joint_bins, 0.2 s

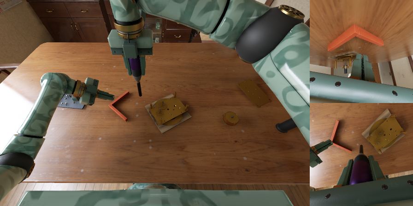R joints 105 -1 -80 75 -132 126 -147, 486 62 265, -1 0 -100, -2 -100 0, 34. L joints 31 33 -11 92 113 -100 126, 522 211 72, 16 -76 -63, 96 -4 29, 3. Torso joints 269. Base. Head 0 55. Camera 167 1 533, 57 0 -82, 0 -100 0

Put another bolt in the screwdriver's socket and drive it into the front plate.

131 124 128 124 129 129 128 0 114 115 133 137 131 148 134 0 128 128 128 128 128 128
